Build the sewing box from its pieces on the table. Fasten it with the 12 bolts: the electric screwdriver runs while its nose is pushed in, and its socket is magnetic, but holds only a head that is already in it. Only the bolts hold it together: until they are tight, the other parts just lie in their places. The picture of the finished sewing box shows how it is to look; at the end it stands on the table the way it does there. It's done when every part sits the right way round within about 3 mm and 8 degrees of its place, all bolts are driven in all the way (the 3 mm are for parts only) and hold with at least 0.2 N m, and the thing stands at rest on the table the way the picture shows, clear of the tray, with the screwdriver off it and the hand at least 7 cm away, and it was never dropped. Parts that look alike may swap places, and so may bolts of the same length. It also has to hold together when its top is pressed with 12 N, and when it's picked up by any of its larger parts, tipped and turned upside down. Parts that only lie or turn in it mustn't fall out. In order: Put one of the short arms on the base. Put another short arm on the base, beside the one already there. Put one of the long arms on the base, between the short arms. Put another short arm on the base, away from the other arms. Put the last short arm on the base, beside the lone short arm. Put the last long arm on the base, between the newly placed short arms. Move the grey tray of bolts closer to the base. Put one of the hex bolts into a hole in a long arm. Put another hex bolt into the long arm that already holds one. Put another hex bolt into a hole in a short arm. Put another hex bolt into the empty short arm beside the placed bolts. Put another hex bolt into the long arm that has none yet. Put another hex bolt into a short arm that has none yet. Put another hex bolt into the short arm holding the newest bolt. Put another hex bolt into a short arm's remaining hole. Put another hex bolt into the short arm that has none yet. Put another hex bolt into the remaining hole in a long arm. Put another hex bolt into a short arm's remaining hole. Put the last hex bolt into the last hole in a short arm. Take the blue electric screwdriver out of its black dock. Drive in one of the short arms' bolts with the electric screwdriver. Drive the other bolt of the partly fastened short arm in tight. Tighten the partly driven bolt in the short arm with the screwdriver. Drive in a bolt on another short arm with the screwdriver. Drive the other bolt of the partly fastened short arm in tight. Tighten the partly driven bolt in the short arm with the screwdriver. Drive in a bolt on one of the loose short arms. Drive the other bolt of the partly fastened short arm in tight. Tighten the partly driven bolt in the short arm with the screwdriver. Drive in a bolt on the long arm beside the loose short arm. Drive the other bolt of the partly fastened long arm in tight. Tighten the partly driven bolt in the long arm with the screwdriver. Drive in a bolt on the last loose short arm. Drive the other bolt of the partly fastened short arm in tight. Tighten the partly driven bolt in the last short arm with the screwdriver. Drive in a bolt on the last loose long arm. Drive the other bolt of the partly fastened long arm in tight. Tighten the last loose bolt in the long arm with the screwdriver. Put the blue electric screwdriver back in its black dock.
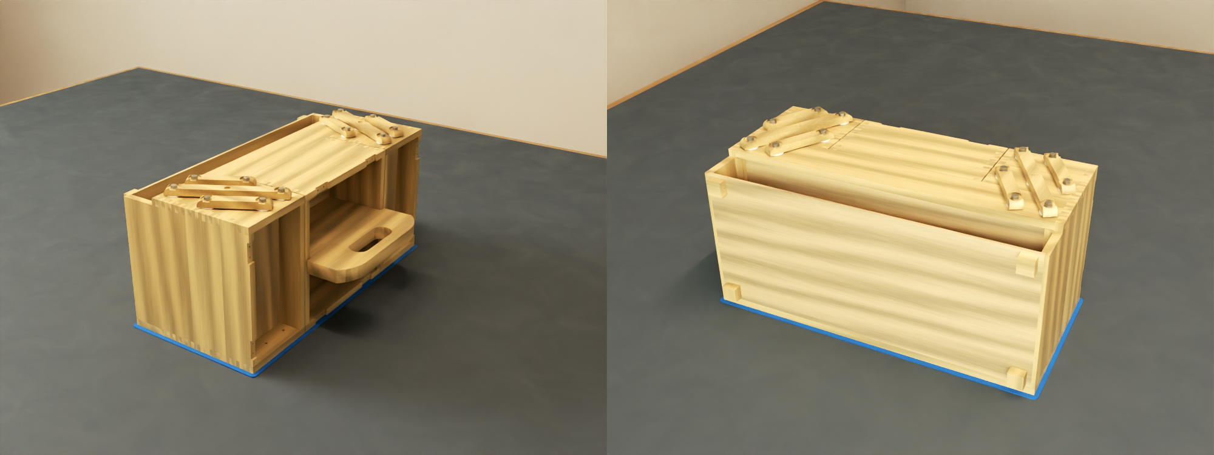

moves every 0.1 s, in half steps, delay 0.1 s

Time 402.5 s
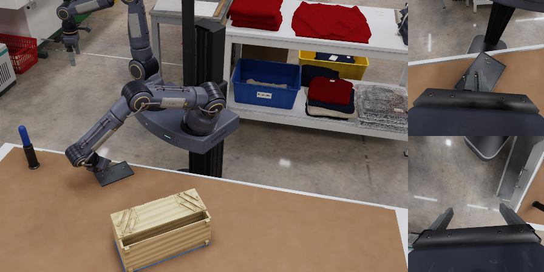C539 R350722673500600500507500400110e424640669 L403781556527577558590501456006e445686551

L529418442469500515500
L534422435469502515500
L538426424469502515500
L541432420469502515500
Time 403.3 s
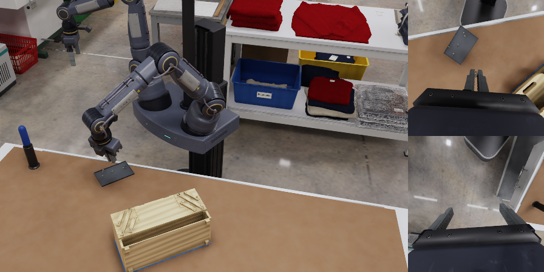C539 R350722673500600500507500400110e424640669 L416753527508598520589502455006e468658556

L544466406467502514500
L547470399467500516500
L547480399469500517500
L549486399469500515500
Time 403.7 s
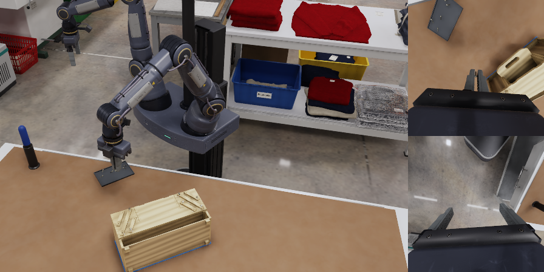C539 R350722673500600500507500400110e424640669 L426745503495600494589502454006e481652557

L551492400469500515500
L552498402467500516500
L552510402467500516500
L550520405469502515500
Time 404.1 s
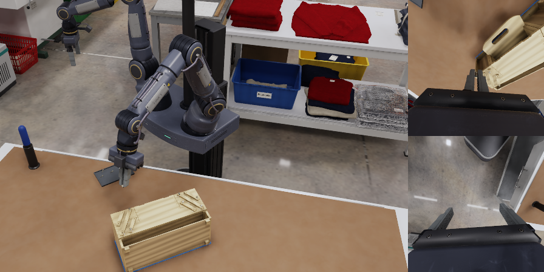C539 R350722672500600500507500400110e424640669 L435744485485595474589501454006e487651554

L544532416471502513500
L534538435475500512500
L522536459482500509500
L512528478489500506500
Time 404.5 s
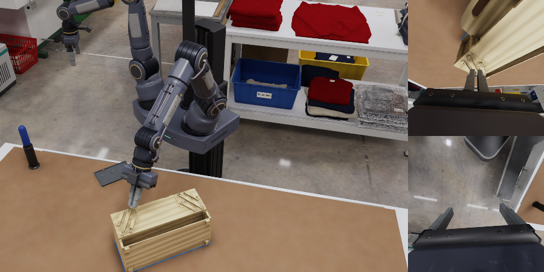C539 R350722672500600500507500400110e424640669 L445752465475585454588500453006e491654546

L505518493
L502508500
L502502502
hold
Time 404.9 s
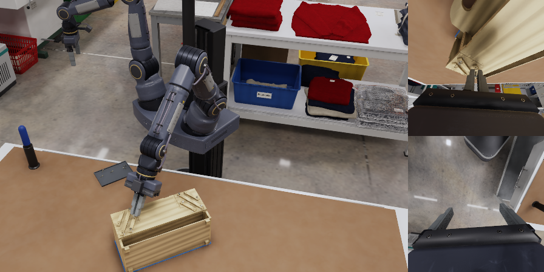C539 R350722672500600500507500400110e424640669 L446755463473583451588500453006e491656545

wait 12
L502500500
L502502502
L502504502
L501506504
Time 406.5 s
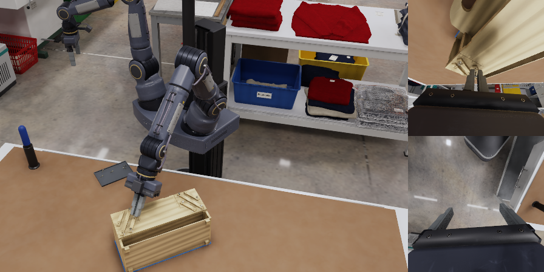C539 R350722672500600500507500400110e424640669 L446756463474583451588500453006e491656545

L501508504
L502506502
L502504500
L502502500
